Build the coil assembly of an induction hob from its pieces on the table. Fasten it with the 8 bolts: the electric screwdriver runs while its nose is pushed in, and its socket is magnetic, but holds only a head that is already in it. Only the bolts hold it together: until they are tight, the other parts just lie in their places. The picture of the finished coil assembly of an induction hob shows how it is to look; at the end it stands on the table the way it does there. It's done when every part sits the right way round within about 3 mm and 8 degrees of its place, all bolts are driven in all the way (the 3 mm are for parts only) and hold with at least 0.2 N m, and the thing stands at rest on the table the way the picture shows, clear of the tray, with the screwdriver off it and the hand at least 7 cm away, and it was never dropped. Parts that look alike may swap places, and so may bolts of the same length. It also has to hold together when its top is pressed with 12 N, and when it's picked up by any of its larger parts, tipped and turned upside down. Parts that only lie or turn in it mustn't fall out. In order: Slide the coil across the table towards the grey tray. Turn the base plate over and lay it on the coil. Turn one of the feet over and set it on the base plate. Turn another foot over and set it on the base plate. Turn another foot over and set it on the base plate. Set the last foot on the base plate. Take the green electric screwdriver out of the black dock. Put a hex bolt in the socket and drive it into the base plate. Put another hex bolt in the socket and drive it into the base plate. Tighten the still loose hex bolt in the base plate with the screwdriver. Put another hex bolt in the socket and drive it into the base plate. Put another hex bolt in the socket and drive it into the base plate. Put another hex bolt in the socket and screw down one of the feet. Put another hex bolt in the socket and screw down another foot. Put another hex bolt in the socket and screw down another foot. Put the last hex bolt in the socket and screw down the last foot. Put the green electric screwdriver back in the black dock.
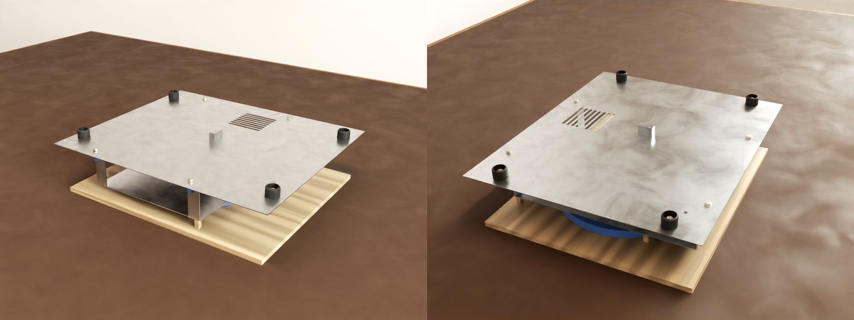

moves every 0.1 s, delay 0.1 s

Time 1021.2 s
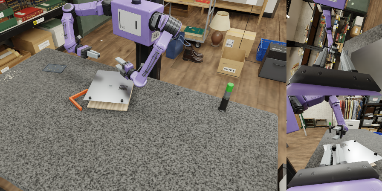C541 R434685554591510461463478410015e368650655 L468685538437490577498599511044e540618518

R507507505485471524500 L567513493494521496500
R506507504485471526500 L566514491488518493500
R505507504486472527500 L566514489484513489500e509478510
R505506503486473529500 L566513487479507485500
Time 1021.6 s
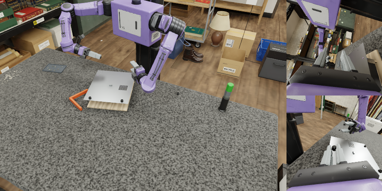C541 R436687556594533490506457410015e370645642 L491690535457501590506600502044e545619518

R504506503487474529500 L567511487475502481500
R503506502487475530500e513473474 L564509486473497478500e503449529
R501507502487476530500 L560508486473492476500
R501509500487477531504 L555508485473488475500
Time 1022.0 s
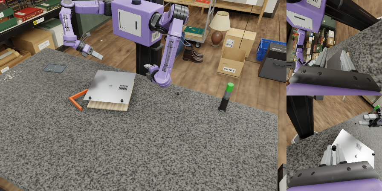C541 R438690557576564510549453426015e374635631 L514694530461536585529592474044e549605525

R499514499486478532500 L551509484474484474500
R500516497486480533500 L549509484475482474500
R499517496485481534500e520472483 L547509484476480475500e480470532
R499515495485483533500 L545511485477479475500
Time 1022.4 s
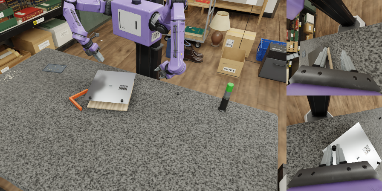C541 R438694556542590513581469450015e380625624 L531697525463570561560568459044e546590537

R498514495486484530500 L542514485478477475500
R498513496489487524500 L540517485479476475500
R499513498492490518500 L540520486480475476500
R500512499495494511500e509496492 L540521487481475476500
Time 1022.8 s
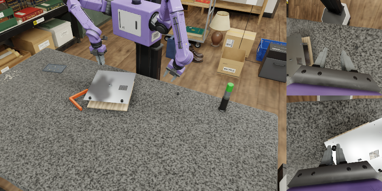C541 R437699555510599504594492468015e387616618 L544701521472590534584540464044e539583545

R500510499497497506500 L540520487481475477500
R500509499 L534521489483478480500
R499507500 L526525491486483484500
R500507500 L516526495492490490500
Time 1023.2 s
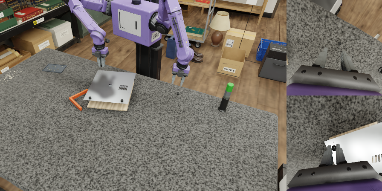C541 R437703554500600500596500474015e390615615 L559709516493600505599508488044e535583547

R500506500 L507524498496495494500
R501506500 L502516499
R500506500 L500508500499500499500
R500505501
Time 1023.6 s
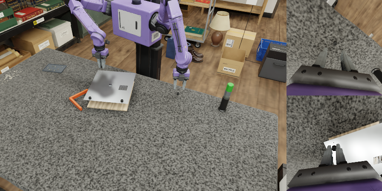C541 R437705554500600500596500474015e390616615 L562717515500600500600500495044e537586542

hold
hold
hold
hold
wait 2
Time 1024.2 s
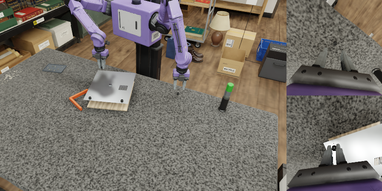C541 R437706554500600500596500474015e390617614 L562717515500600500600500495044e538586541

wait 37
R500502501
R500505501
R500507501
R499507501
R499507500
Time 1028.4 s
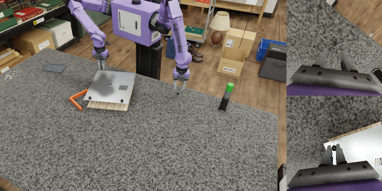C541 R437708554500600500596500474015e390617614 L562717515500600500600500495044e538586541

R499507500
R500507500
R500506500e498506499
R500506501
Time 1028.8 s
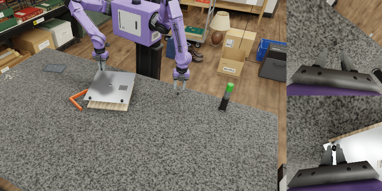C541 R437710554500600500596500474015e390618614 L562717515500600500600500495044e538586541

R500505501
R500504501
R500503500
R500502500
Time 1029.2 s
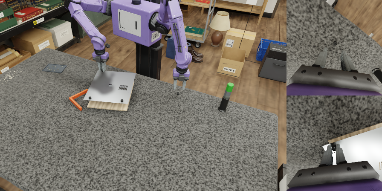C541 R437712555500600500596500474015e389620613 L562717515500600500600500495044e538586541

R500502500
hold
hold
R499501501
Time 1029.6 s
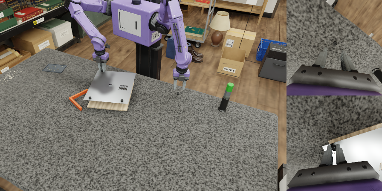C541 R437713555500600500596500474015e389620613 L562717515500600500600500495044e538586541

hold
R500502500
hold
R500502500
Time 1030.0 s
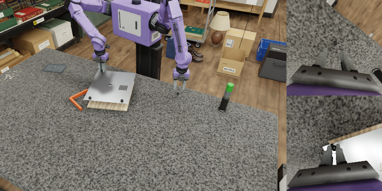C541 R437713555500600500596500474015e389620613 L562717515500600500600500495044e538586541

R500501500
hold
R500500500
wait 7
R500500500500500500514
R500500500500500500510
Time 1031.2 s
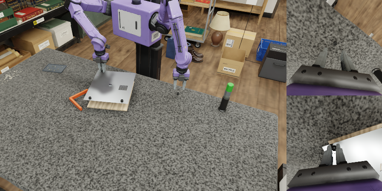C541 R437714555500600500596500474015e389620613 L562717515500600500600500495044e538586541

hold
R500500501
hold
hold
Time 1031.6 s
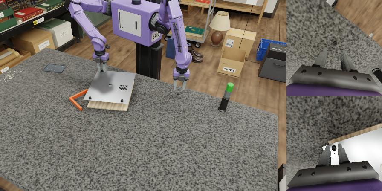C541 R437714555500600500596500474025e389620613 L562717515500600500600500495044e538586541

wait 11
R500494500
R500485500
R492477502500502500500
R480474507500504500500
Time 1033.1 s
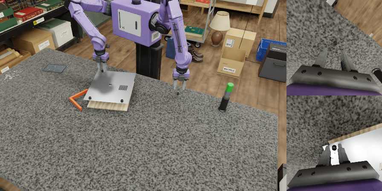C541 R437712555500600500596500473025e389619613 L562717515500600500600500495044e538586541

R465476514500506500500e480489532
R451481520500508500500
R443487523500509500500
R440491524500510500500e476500548
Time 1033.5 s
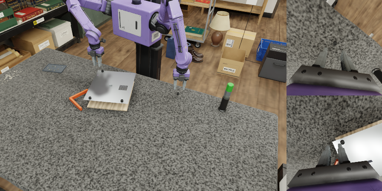C541 R427703559500600499595500468025e384615623 L562717515500600500600500495044e538586541

R440492524501511500500
R439492525501511500500e481507548
R438494525501511501500
R438498526501510501500
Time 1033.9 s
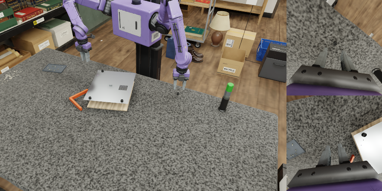C541 R406700567500600499590499456025e376615640 L562717515500600500600500495044e538587542

R439505525501510501500e488513539
R440512525500510500500
R440518525500510501500
R441520525500510501500e494519529
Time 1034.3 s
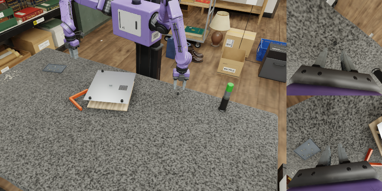C541 R385701576500600499584500445025e372620655 L562717515500600500600500495044e538586541

R441520525501510501500
R441520525501510500500
R444518523500510500500
R449517520500509501500e498514512
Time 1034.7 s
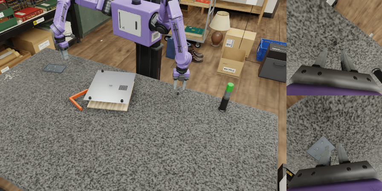C541 R364708585500600500576500435025e370626664 L562717515500600500600500495044e538587542

R458515516500508501500
R467513513501506501500
R478509509
R489505505
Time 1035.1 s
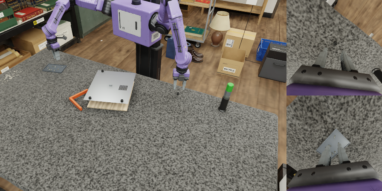C541 R348713591500600500569500428025e369630667 L562717515500600500600500495044e537587542

hold
hold
hold
hold
hold
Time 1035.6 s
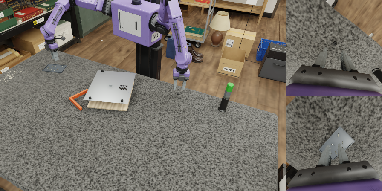C541 R346715593499600500569501427025e369630668 L562717515500600500600500495044e537587542

hold
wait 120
L500505502500500500495
L501513507
L502521510500500500495
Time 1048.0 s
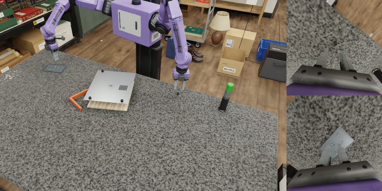C541 R346715593499600500569501427025e369630667 L562718515500600500600500495039e538587542

L502525509
L501523506500500500495
L500517503
L500511502500500500496
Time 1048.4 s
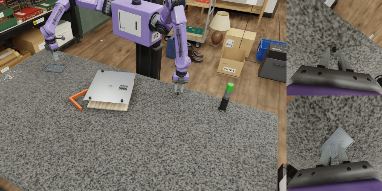C541 R346715593499600500569501427025e369630667 L562726518500600500600500495029e545591537

L500507501
L500506501
L500506500
L500505500
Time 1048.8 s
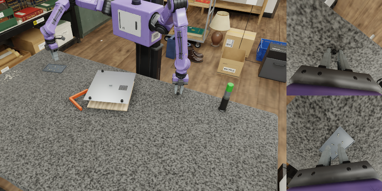C541 R346715593499600500569501427025e369630667 L562729518500600500600500495025e548593535

hold
hold
hold
L500500500500500500495
L500500500
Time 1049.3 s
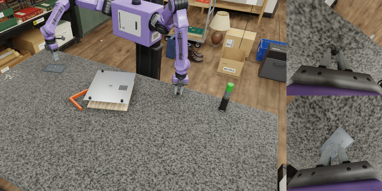C541 R346715593499600500569501427025e369630667 L562730518500600500600500495025e549594535

L500500500500500500495
hold
L500500500500500500495
hold
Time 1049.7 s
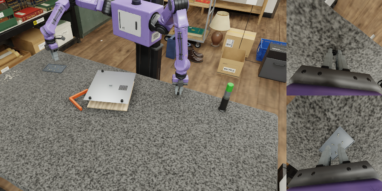C541 R346715593499600500569501427025e369630667 L562730518500600500600500495016e549594535

L500500500500500500495
hold
L500496500500500500504
L501490501
L501479500
L501467500
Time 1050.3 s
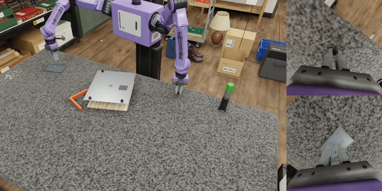C541 R346715593499600500569501427025e369630667 L563728518500600500600500494015e548593535

L495456498500501500500
L486449494500503500500
L473452487500506500500
L459463480501510500500e449488527
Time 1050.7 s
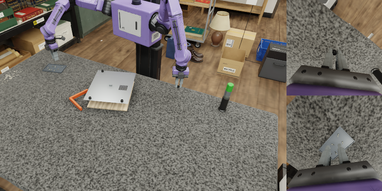C541 R346715593499600500569501427025e369630667 L560713517500600499600500493015e538584545

L447476475501513500500
L440486474501515500500
L436492480500515501500
L434496490500515501500
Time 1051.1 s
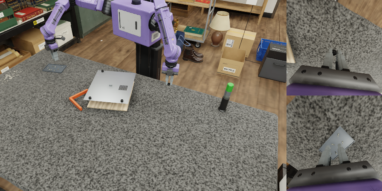C541 R346715593499600500569501427025e369630667 L542704509501600500597499478015e521582553

L433497500500515501500
L433498509500515501500e471502523
L434498516500515501500
L436500524500515501500e482498527
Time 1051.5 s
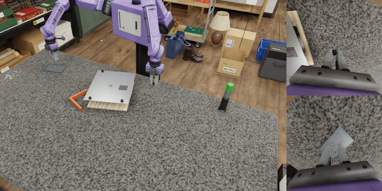C541 R346715593499600500569501427025e369630667 L519703509501600500592499461015e510583560

L439500531500515501500e496494524
L443500538500515501500e506491521
L449500544501516501500e512489518
L455500551501516501500e515489517
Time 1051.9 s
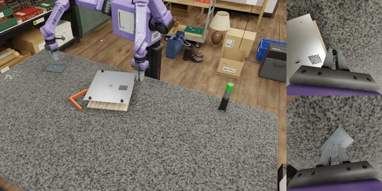C541 R346715593499600500569501427025e369630667 L499703520501600499584499445015e506581570

L463499554501515501500e517489515
L473499554501514501500e518489515
L482498548501511501500e517491511
L488499538501509501500e515493506
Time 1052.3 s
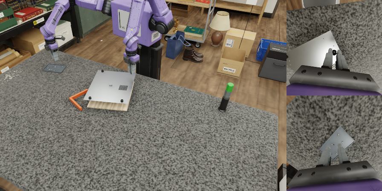C541 R345715593499600500569501427025e369630667 L487703539501600499573499431015e511578576

L492500528501506501500
L495502519501504501500e507498498
L497503511
L498503506500501500500
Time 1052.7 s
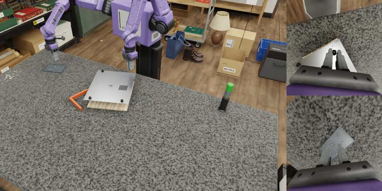C541 R346715593499600500569501427025e369630667 L484703548500600500568500426015e514576578

L499504502500501500500
L499505501
L499506501
L500506501
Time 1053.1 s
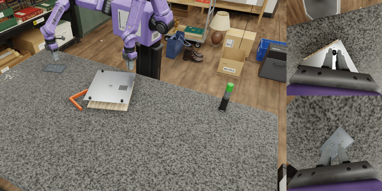C541 R346715593499600500569501427025e369630667 L484705549500600500567500426015e514576577

hold
hold
hold
hold
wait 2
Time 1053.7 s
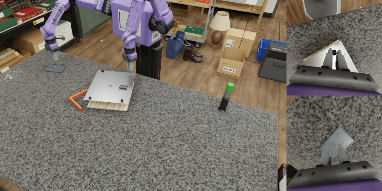C541 R346715593499600500569501427025e369630667 L484706549500600500567500426015e513577576

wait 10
L500502500
L500504500
L500506499
L500506499
L500506499
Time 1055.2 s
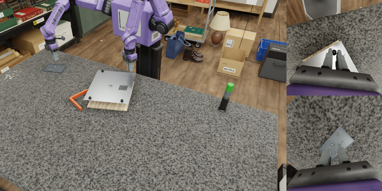C541 R346715593499600500569501427025e369630667 L484707549500600500567500426015e512577575

L500507500
L500507500
L499507500
L499506500
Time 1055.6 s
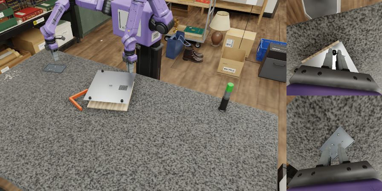C541 R346715593499600500569501427025e369630667 L484710549500600500567500426015e510578574

L500506500
L500505500
L500504499
L500503499
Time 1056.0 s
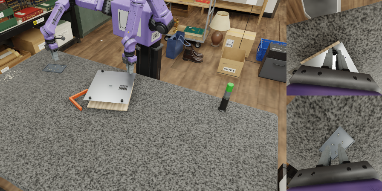C541 R346715593499600500569501427025e369630667 L484712549500600500567500426015e508580572

L500502499
hold
L500501500
L500501500
hold
L500501500
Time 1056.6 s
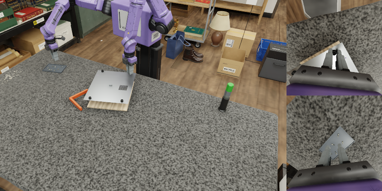C541 R346715593499600500569501427025e369630667 L484713549500600500567500426015e507580571

L500500500
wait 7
L500499499
hold
L501498500
hold
hold
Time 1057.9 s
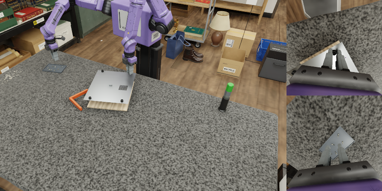C541 R346715593499600500569501427025e369630667 L484712549500600500567500426015e507580571

L500501501
hold
hold
hold
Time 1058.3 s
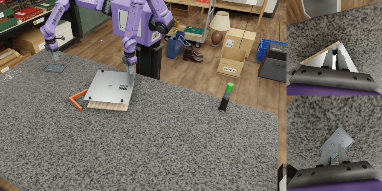C541 R346715593499600500569501427025e369630667 L484713549500600500567500426015e507580571

L500500500500500500514
L500500500500500500510
hold
hold
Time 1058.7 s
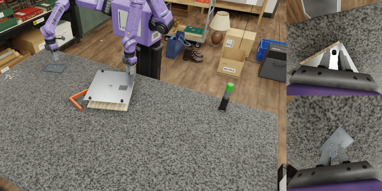C541 R346715593499600500569501427025e369630667 L484713549500600500567500426025e507580571

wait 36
R500499500
R500495500 L500495500e499495500
R500487500e500487500 L500487500e499487500
R500477500e500477500 L500477500e499477500
R501470500e500470500 L500470500e499470499
